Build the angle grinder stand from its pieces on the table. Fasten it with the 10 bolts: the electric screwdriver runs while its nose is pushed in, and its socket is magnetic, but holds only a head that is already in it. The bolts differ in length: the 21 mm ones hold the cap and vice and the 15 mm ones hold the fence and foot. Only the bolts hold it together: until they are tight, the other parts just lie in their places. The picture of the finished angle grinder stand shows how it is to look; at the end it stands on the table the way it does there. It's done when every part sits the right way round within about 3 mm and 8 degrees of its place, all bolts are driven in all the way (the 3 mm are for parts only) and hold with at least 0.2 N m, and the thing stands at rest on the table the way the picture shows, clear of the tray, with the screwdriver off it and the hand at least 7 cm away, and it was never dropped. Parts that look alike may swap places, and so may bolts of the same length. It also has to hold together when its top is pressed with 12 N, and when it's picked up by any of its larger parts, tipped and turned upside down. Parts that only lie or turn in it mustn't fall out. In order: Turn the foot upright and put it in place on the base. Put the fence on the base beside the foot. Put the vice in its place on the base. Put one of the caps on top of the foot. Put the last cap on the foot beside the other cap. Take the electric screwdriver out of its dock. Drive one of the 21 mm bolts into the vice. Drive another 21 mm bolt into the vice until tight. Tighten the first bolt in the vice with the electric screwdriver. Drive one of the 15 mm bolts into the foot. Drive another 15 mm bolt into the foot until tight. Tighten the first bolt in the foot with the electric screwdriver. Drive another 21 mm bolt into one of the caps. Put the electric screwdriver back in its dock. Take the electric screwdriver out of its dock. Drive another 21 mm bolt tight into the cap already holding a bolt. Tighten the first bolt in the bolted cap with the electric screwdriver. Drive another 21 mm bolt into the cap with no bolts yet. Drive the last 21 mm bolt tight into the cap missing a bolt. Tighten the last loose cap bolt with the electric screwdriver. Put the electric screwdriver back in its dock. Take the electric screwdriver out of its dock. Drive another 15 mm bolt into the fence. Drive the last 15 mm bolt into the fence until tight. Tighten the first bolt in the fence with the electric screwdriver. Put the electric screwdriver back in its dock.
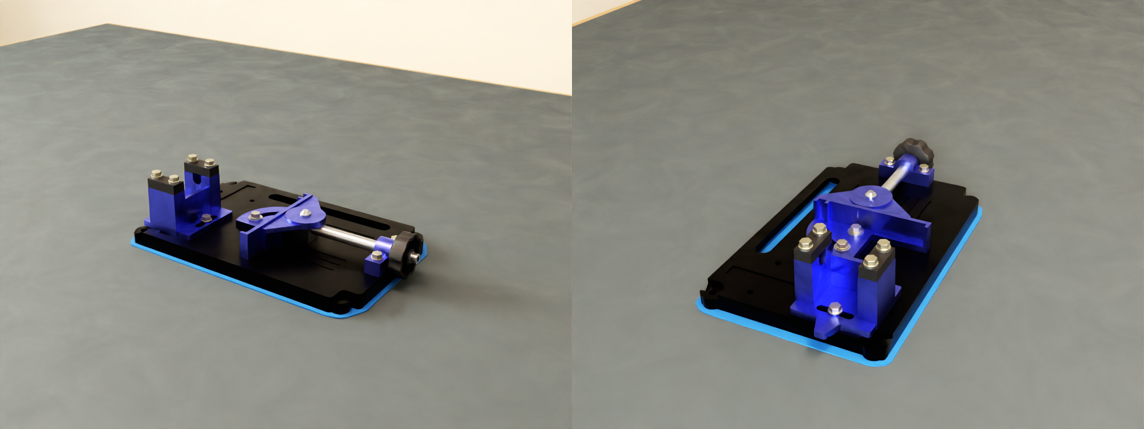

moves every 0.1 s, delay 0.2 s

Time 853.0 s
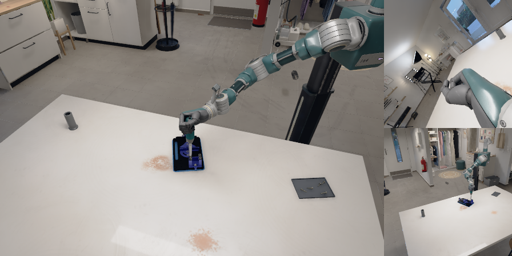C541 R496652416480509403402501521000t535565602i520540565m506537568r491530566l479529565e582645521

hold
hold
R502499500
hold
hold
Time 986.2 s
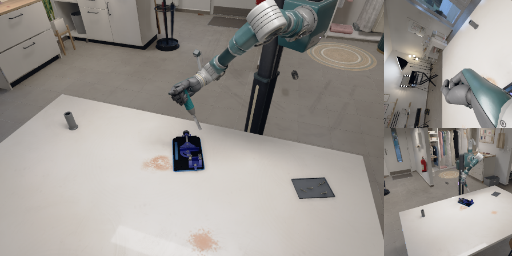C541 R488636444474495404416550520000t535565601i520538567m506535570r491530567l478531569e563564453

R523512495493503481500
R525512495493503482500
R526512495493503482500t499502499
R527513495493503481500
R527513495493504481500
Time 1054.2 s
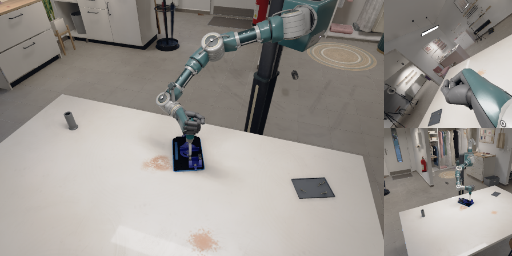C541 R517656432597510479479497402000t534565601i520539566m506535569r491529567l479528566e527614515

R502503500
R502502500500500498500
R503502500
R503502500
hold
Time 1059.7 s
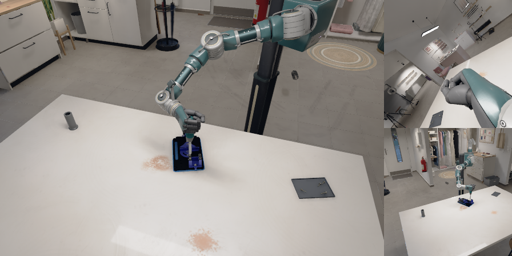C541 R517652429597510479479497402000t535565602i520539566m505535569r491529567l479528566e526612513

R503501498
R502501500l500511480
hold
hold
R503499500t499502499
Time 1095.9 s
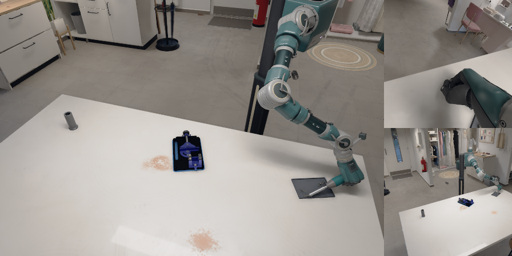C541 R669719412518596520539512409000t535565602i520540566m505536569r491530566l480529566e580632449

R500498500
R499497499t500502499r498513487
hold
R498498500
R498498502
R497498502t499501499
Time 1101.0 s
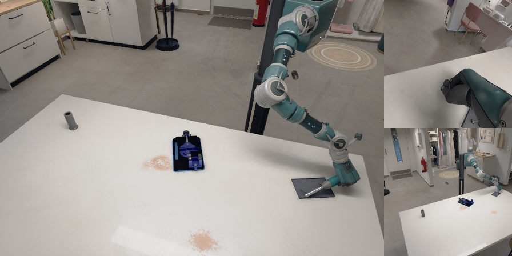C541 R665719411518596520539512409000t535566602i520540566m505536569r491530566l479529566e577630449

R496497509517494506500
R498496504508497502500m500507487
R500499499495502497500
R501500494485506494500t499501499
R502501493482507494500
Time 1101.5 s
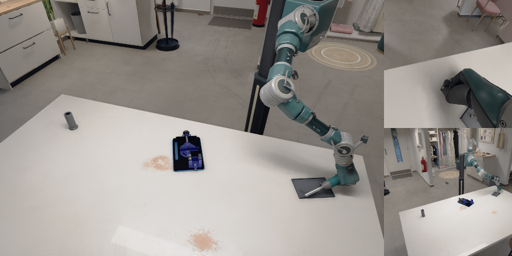C541 R663718414511592537543529415000t535566602i520540566m505536569r491530566l479529565e580627446

R502501493482507494500r499514487
R502500492481507493500
R502499492481507493500
R502498493481507493500l500511481
R502498492481507492500
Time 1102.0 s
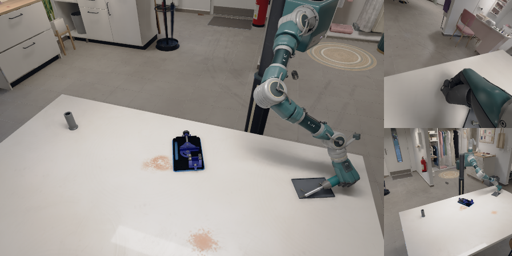C541 R665719409523597506535497406000t534565602i520540566m506536569r492530566l480529565e576633452

R502497492481507492500r498513487
R501496492481508493500
R501496492481508493500l499510481e503523518
R501495492481507493500
R501495492481507493500
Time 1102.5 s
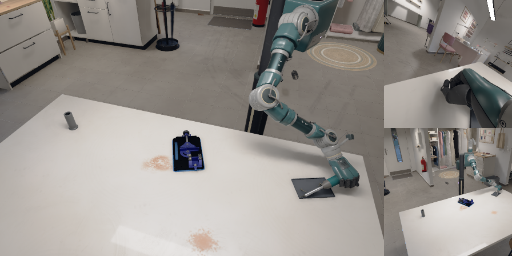C541 R667717403532591472521464409000t534565602i520540566m506536569r491530566l480529566e575645461

R500495493481507493500
R499495493482507493500
R499495496488504495500
R499496500498501498500
R499496502505499500500
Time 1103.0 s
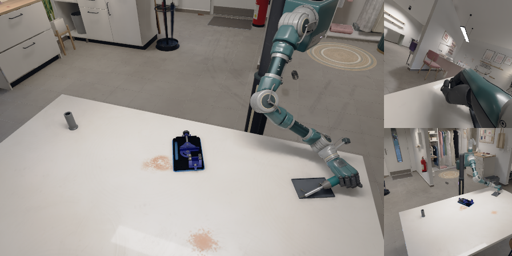C541 R667715398535575444507438422000t534565602i520540566m506536569r491530566l480529565e580654468

R499496503507498502500
R501496504505498502500
R504495504
R508490502501499500500r498513486
R508483498i499505491e501493492
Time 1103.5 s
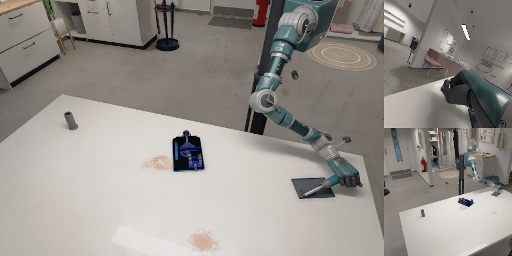C541 R667714399535579450509443418000t534565602i520540566m506536569r491530566l480529565e578652467

R508479495
R507480495
R507484497
R505488498
hold
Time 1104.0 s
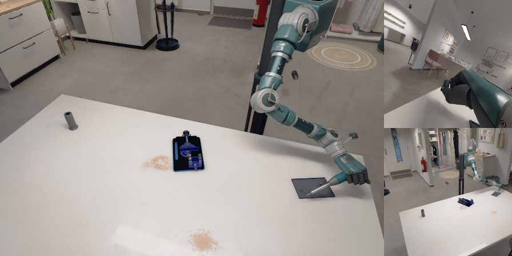C541 R671706397536579450509444418000t534565602i520540566m506536569r491530566l480529565e578650464

hold
R500498501
hold
hold
hold
Rl499510481
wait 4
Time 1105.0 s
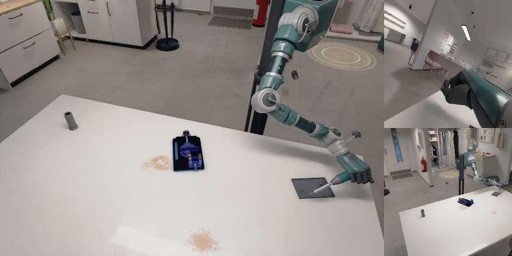C541 R672704396536579450509444418000t534565602i520540566m506536569r491530566l479529565e578650463

hold
Rt500501499
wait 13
Rm499507486
hold
hold
hold
Rl499510482
Rt499500500
hold
hold
hold
hold
Ri500505491
hold
Rt499501500m500507487
hold
hold
hold
Rt500502499
hold
hold
hold
hold
Rt499501498r498513487
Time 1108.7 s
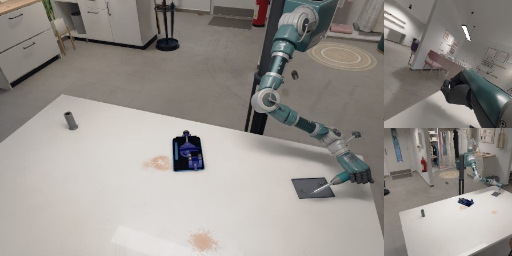C541 R672704396536579450509444418000t534565601i520540566m505536569r491530566l480529565e578650463

hold
hold
hold
hold
hold
Rt499501500
Rl500511481
hold
Rt500501500
hold
Rl499510481
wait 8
Rt499502499
hold
Ri499506491
hold
hold
Rr498513486l499510482
hold
hold
hold
hold
R500492502
R500485502
R502478500500499502500
R505475499501497502500t499501498e496486489
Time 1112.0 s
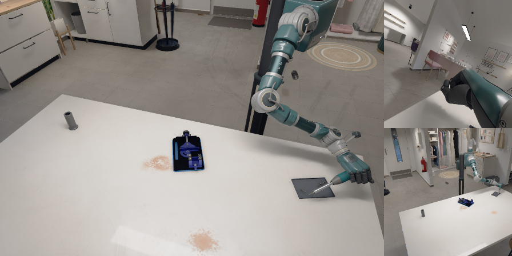C541 R672703397536579450509444418000t535566602i520540566m505536569r491530566l479529565e578649463

R508468498501494503500
R506462499502491504500
R500454501503489505500i500505491
R491450505505488505500e473452482
R480450509506489506500t500501500
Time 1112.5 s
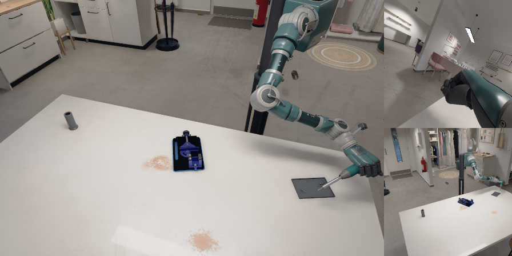C541 R675688396538581455519446418000t534566601i520540566m505536569r491530566l479529565e573638457

R471453511507491506500r499513486
R464458511509494505500
R460462510510497504500t499501500
R457465509510499502500
R455467508510501500500
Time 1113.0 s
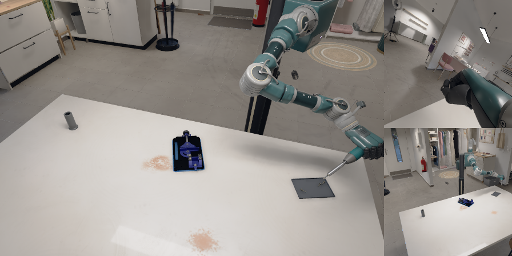C541 R662666400537588471535457416000t535565601i520540566m505536569r491530566l480529565e556608454

R453469507511504498500r498513487
R451471506511506496500
R449473504511507494500
R449474503510507492500
R449476503509507490500
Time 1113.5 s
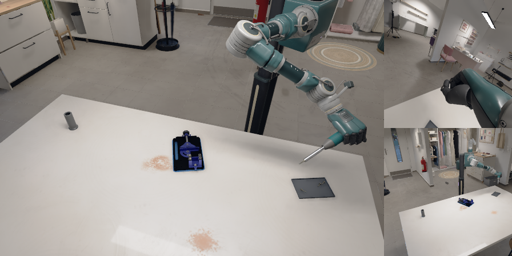C541 R639651404540590485529472408000t534565602i520540566m505536569r491530566l480529565e545573466

R448478503508508489500
R447480504507508488500t500501500
R447481505507507487500
R446482507506506486500
R445484508505506486500t500500499
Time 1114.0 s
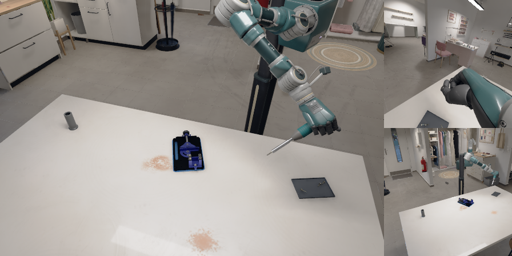C541 R614640405557582492512482402000t535565602i520540566m505536569r491530566l480529565e535563488

R445487509504506486500
R446490510504505486500
R447493511503505486500e490515530
R448496511502505486500
R448500513502504486500i500506492
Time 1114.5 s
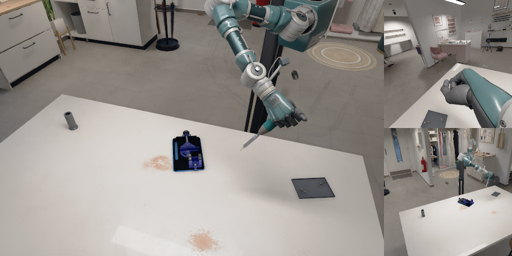C541 R587633409576564491498489401000t535565602i520540566m505536569r491530566l479529565e528567508

R447504514501504486500
R448506515501504486500
R449508516501504486500l500510482
R450512517500503486500
R451516518499503486500
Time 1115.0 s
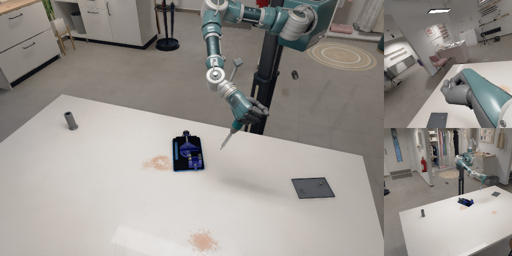C541 R560633416590542486487494401000t535565602i520540566m505536569r491530566l479529565e525577518

R454519518499502487500
R458521519499502488500
R465521516499502490500l499510482e499535494
R472519514499502492500
R481516510500501495500
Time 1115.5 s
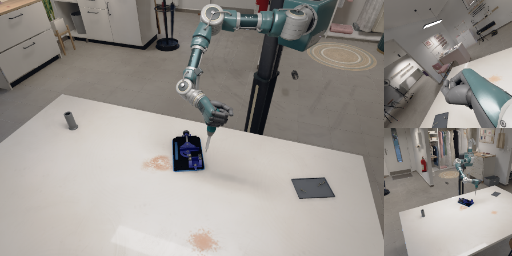C541 R536642425596518481481496402000t535565602i520540566m505536569r491530566l480529565e524592519

R488514507500500497500i500506491
R496513504r498513487
R500511501
R502506500
R502502500
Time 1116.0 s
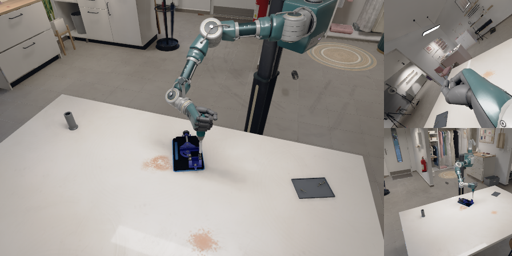C541 R528650429597510479479497402000t535565602i520540566m505536569r491530566l480529565e524601517

hold
hold
hold
hold
hold
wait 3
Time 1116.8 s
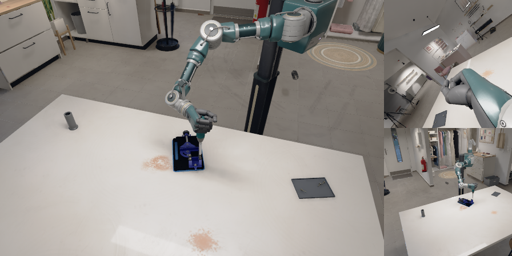C541 R528651429597510479480497402000t535565602i520540566m505536569r491530566l480529565e524601517

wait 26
Rl499510483
Ri499505491
hold
hold
hold
Ri500505491
hold
hold
Rr499513487
hold
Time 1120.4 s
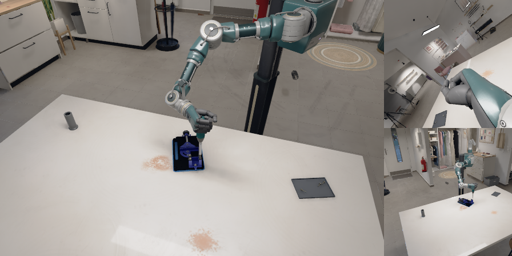C541 R528651429597510479480497402000t535565602i520540566m505536569r491530566l479529565e524601517

hold
hold
hold
hold
Rr498513487
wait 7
R503499501500500500500
hold
R503501500
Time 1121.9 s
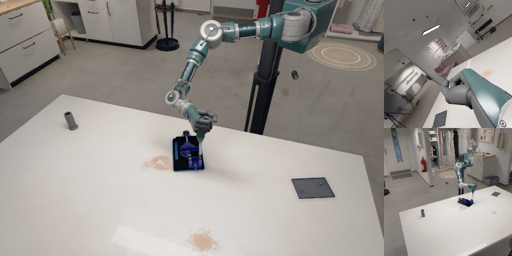C541 R528651429597510479480497402000t535565602i520540566m505536569r491530566l479529565e524602517

R502501500
R502501500
R501500500
R502500500
R502500500
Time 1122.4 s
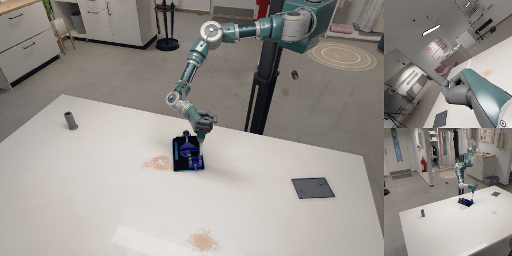C541 R528652429597509479480497402000t535565602i520540566m505536569r491530566l479529565e524602517

hold
R501500501
R501501501
hold
R502502500
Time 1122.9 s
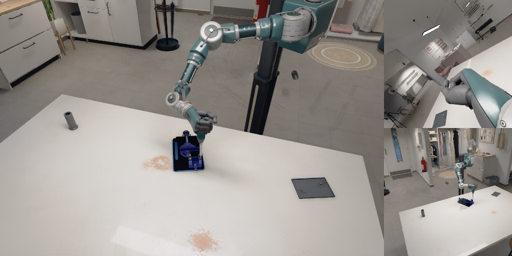C541 R528652429597509479480497402000t535565602i520540566m505536569r491530566l479529565e524603516

R502499500
hold
hold
hold
hold
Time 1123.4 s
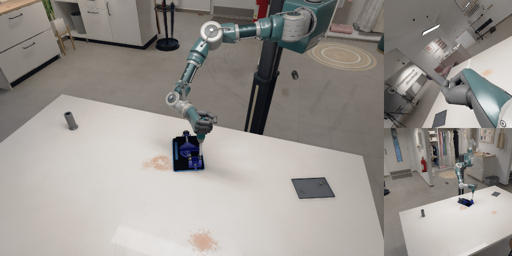C541 R528652429597510479480497402000t535565602i520540566m505536569r491530566l479529565e524603516

hold
hold
Rm499507488
hold
hold
hold
Rm500507488
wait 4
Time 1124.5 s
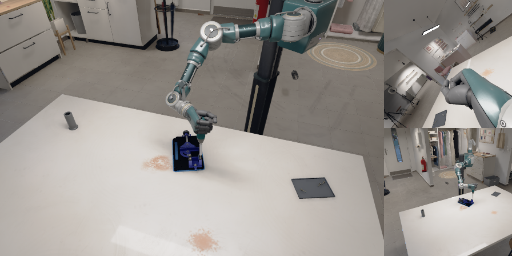C541 R528652429597509479480497402000t535565602i520540566m505536569r491530566l479529565e524603516

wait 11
Rl500511482
hold
hold
hold
hold
hold
R503498500l499510483
hold
R503497500501500501500
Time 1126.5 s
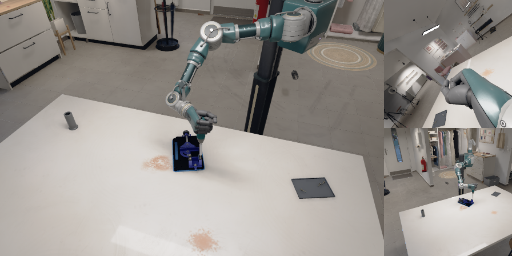C541 R528652429597509479480497402000t535565602i520540566m505536569r491530566l480529565e524603516

hold
R503498501i500506492
R502500501
hold
R501500500
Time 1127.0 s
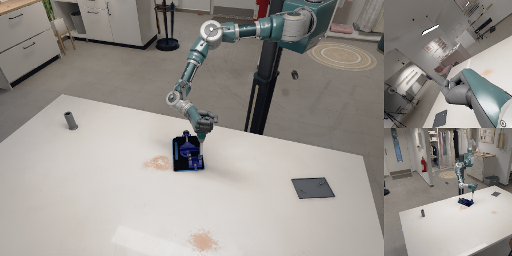C541 R528652429597510480480498402000t535565602i520540566m505536569r491530566l479529565e524602517

R502500500
Rl499510483
R502500501
R502501501500500501500
R502502500
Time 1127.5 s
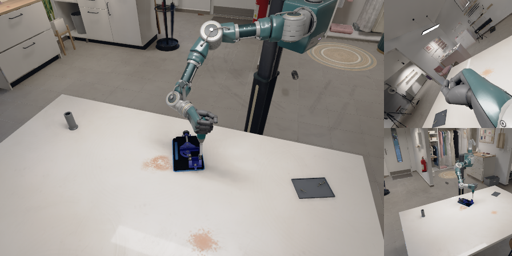C541 R528653429597510480480498402000t535565602i520540566m505536569r491530566l479529565e524602517

R502499500
hold
hold
hold
hold
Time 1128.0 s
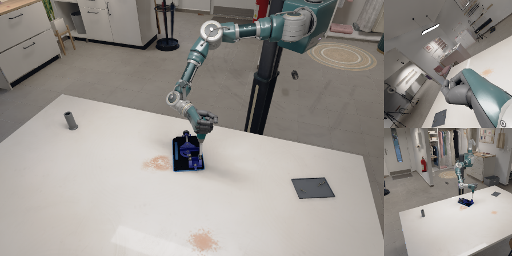C541 R528653429597510480480498402000t535565602i520540566m505536569r491530566l479529565e524602517

hold
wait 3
Ri500505491
hold
R502498501
R502497500
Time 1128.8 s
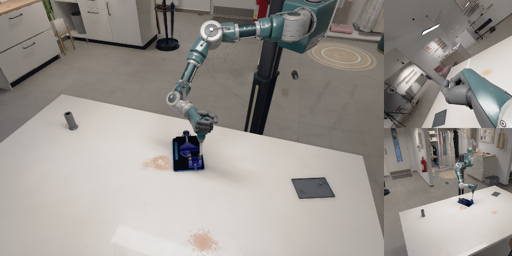C541 R528653429597510480480498402000t535565602i520540566m505536569r491530566l479529565e524602517

R502497499
R502498498
hold
hold
R501500500
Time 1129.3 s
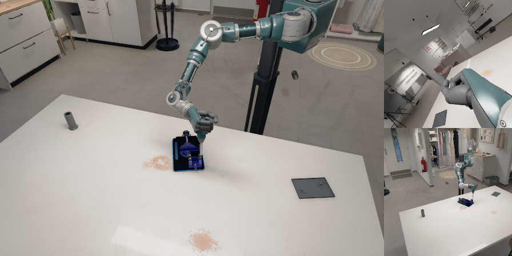C541 R528652429597510480480498402000t535565602i520540566m505536569r491530566l479529565e524602516

Rr498513487
R502501500
hold
R502501501
R502501500
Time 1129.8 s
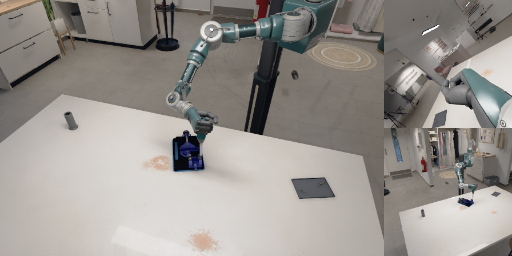C541 R528653429597510480480498402000t535565602i520540566m505536569r491530566l479529565e524602516

R502499500m500507488
hold
hold
hold
hold
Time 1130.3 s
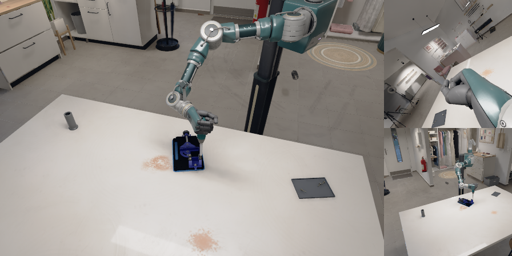C541 R528653429597510480480498402000t535565602i520540566m506536569r491530566l479529565e524602516

hold
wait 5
R502498500
R502497500
R501497500
Ri499506492
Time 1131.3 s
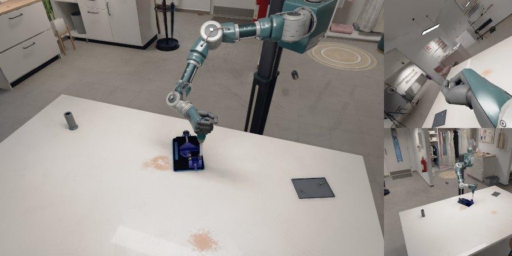C541 R528652429597510480480498402000t535565602i520540566m506536569r491530566l479529565e524602516

R501499500
R501500500
R501501500
hold
R502501500
